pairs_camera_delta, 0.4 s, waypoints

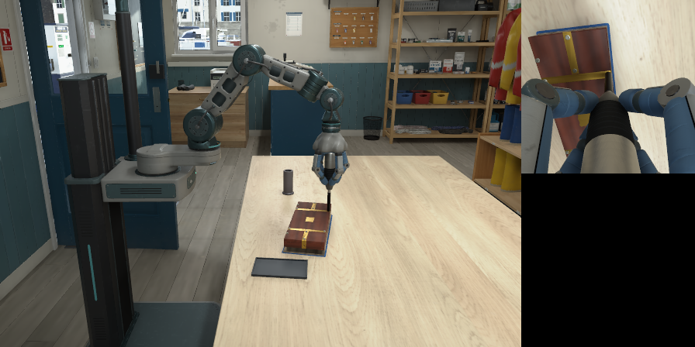R 224 20 1465, 0 97 24, 44 22 -87, 23, tips 0 -26 155, 28 0 156, 0 16 156, -15 0 156. Base. Camera 1374, -1 -95 -30

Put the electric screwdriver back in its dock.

position x=+0 y=-6 z=-3 rotation rx=-0.1 ry=+0.0 rz=+0.2 grip=-15 thumb thumb_x=-1 thumb_y=+26 thumb_z=-14 index index_x=-38 index_y=-7 index_z=-23 middle middle_x=-5 middle_y=-32 middle_z=-23 ring ring_x=+38 ring_y=-9 ring_z=-31
